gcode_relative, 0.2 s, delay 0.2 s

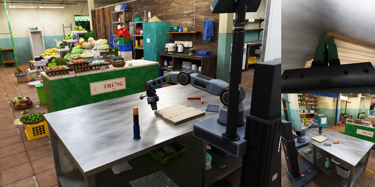R 639 145 810, -15 -11 -98, 57 -82 0, 6. Base. Camera -700 1111 1415, 81 -51 -28, -54 -84 -4

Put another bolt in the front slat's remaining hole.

G91 G1 X-0.1 Y1.4 Z-0.5 A0.0 B0.0 C0.0 S0.0
M100 (base) 0.1 0.0 -0.1
